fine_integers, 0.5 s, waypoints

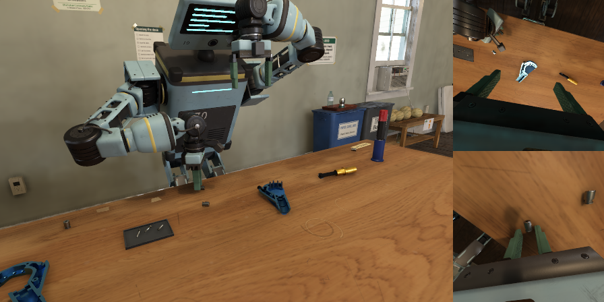R 353 -160 781, 0 0 -100, 86 -51 0, 26. L 432 15 1106, 0 0 -100, 0 100 0, 110. Base. Camera 1115 -438 1143, -85 44 -29, 47 88 -5
35324,-15952,78144,-27304,-15535,-13,2632,43198,1452,110582,-31,31387,-9,11000,0,0,0

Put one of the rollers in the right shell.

35516,-15967,77420,-27310,-15531,-40,2632,43199,1453,110584,-31,31386,-8,11000,-1,-4,-1
